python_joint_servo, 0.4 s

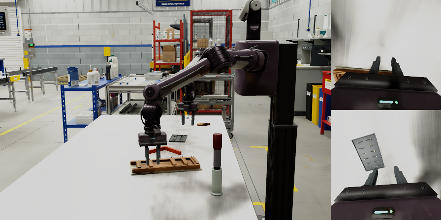R joints 91 46 -112 116 -69 -9 83, 390 -168 870, 0 1 -100, -97 24 0, 46. L joints 99 54 -133 66 -59 18 -150, 520 483 855, 0 0 -100, 97 26 0, 31. Torso joints 754. Base. Camera 347 1858 1336, 8 -98 -19, -100 -8 -1
right.servo_j([1.593, 0.795, -1.957, 2.033, -1.212, -0.152, 1.447])
right.gripper.move(0.046)
left.servo_j([1.730, 0.949, -2.313, 1.158, -1.031, 0.318, -2.614])
left.gripper.move(0.031)
torso.move(0.754)
base.move(0.000, 0.000, 0.000)

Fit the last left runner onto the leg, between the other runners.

right.servo_j([1.628, 1.105, -2.047, 2.096, -1.172, -0.185, 1.393])
left.servo_j([1.718, 0.952, -2.292, 1.152, -1.040, 0.311, -2.623])
